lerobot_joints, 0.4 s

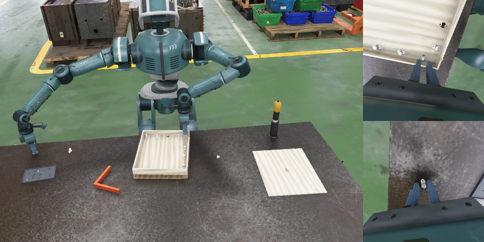R joints 52 75 -80 41 -75 66 -157, 338 -706 16, 0 1 -100, 87 49 1, 21. L joints 93 30 -114 116 -98 68 -10, 362 92 85, 0 0 -100, -99 13 0, 15. Torso joints 387. Base. Camera 1712 16 1035, -84 4 -55, 7 100 -4
{"right_j1.pos": 52.0, "right_j2.pos": 75.0, "right_j3.pos": -79.8, "right_j4.pos": 41.3, "right_j5.pos": -75.1, "right_j6.pos": 65.6, "right_j7.pos": -157.0, "right_grip.pos": 19, "left_j1.pos": 92.7, "left_j2.pos": 29.8, "left_j3.pos": -114.4, "left_j4.pos": 115.8, "left_j5.pos": -98.4, "left_j6.pos": 68.4, "left_j7.pos": -10.4, "left_grip.pos": 13, "t1.pos": 387.4, "forward.pos": 0.0, "left.pos": 0.0, "turn_left.pos": 0.0}

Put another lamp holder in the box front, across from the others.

{"right_j1.pos": 51.3, "right_j2.pos": 74.4, "right_j3.pos": -79.8, "right_j4.pos": 40.6, "right_j5.pos": -74.6, "right_j6.pos": 65.0, "right_j7.pos": -157.4, "right_grip.pos": 19, "left_j1.pos": 92.7, "left_j2.pos": 29.8, "left_j3.pos": -114.4, "left_j4.pos": 115.8, "left_j5.pos": -98.4, "left_j6.pos": 68.4, "left_j7.pos": -10.4, "left_grip.pos": 13, "t1.pos": 387.4, "forward.pos": 0.0, "left.pos": 0.0, "turn_left.pos": 0.0}
